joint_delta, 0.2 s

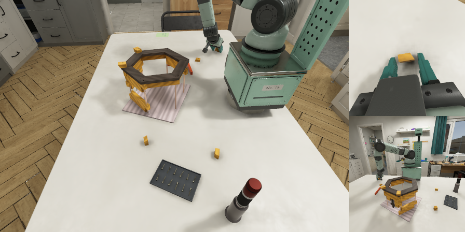R joints 49 68 -25 115 47 -20 25, 28 -511 20, -41 -49 -76, -77 64 0, 46. Camera 395 648 584, -4 -70 -72, -100 7 -1

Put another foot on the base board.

R498501498499504503500460
